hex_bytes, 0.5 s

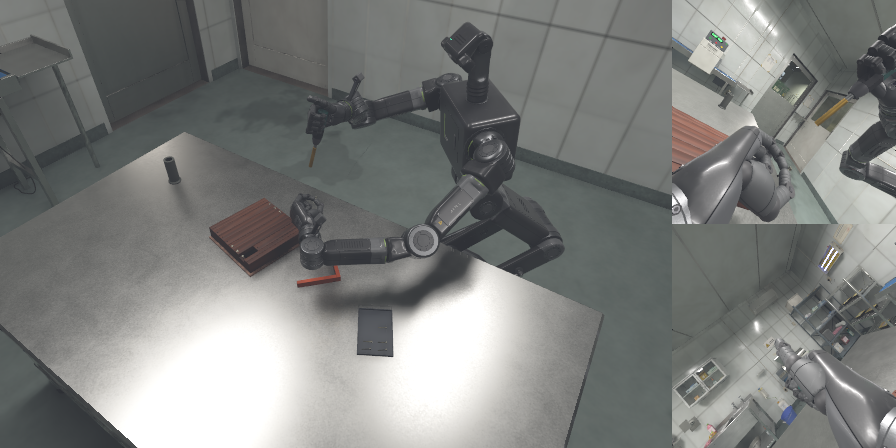R -33 635 1072, 2 -2 -100, -97 -25 -2, 0, tips 66 95 80, 22 46 72, 5 44 72, -12 41 71, -29 46 72. L -59 897 1083, 44 14 89, 85 24 -47, 0, tips 18 -38 106, 20 -51 108, 7 -45 64, -10 -43 57, -22 -41 52. Base. Camera 1059, 0 68 73, 100 -1 0

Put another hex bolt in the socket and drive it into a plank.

90E75081881C81E7B3FFF80080080080080080080080080080080080080080080083A60A9578B29EB7D6FFF800800800800800800800800800800800800800800800800800800
